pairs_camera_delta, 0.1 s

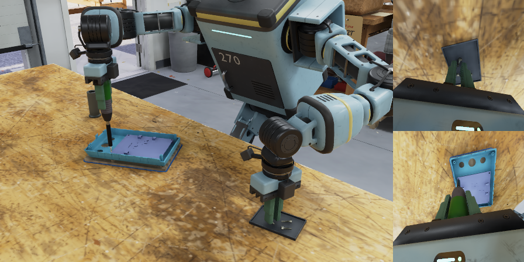R -261 -82 1099, 0 90 44, 21 -43 88, 34. L 178 199 901, 1 90 44, 86 -23 46, 11. Base. Camera 597, -1 -90 -44

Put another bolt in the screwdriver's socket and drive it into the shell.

R: position x=+0 y=-1 z=+0 grip=-10 | L: position x=+0 y=+5 z=+3
